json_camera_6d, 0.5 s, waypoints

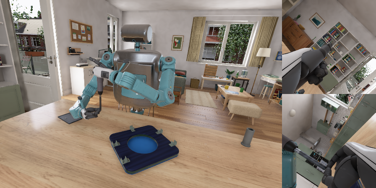R -220 93 772, 98 -19 -3, 3 30 -95, 0, tips 18 39 106, 19 52 108, 7 44 67. L -230 -145 759, -38 -37 85, 91 -2 41, 0, tips 65 -95 80, 22 -33 64, 5 -30 62. Base. Camera 497, 7 -95 -30
{"right": {"position": [-0.220, 0.093, 0.772], "rotation": [-0.192, -0.934, -0.302, 0.032, 0.301, -0.953], "gripper": 0.000, "thumb": [0.018, 0.039, 0.106], "index": [0.019, 0.052, 0.108], "middle": [0.007, 0.044, 0.067]}, "left": {"position": [-0.230, -0.145, 0.759], "rotation": [0.138, -0.929, -0.343, 0.913, -0.015, 0.408], "gripper": 0.000, "thumb": [0.065, -0.095, 0.080], "index": [0.022, -0.033, 0.064], "middle": [0.005, -0.030, 0.062]}, "base": [0.000, 0.000, 0.000]}

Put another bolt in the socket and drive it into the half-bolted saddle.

{"right": {"position": [-0.220, 0.093, 0.772], "rotation": [-0.185, -0.935, -0.302, 0.035, 0.301, -0.953], "gripper": 0.001, "thumb": [0.018, 0.041, 0.104], "index": [0.019, 0.051, 0.107], "middle": [0.007, 0.044, 0.066]}, "left": {"position": [-0.231, -0.151, 0.756], "rotation": [0.144, -0.931, -0.337, 0.895, -0.023, 0.445], "gripper": 0.000, "thumb": [0.063, -0.096, 0.080], "index": [0.022, -0.036, 0.061], "middle": [0.006, -0.035, 0.058]}, "base": [0.000, 0.000, 0.000]}
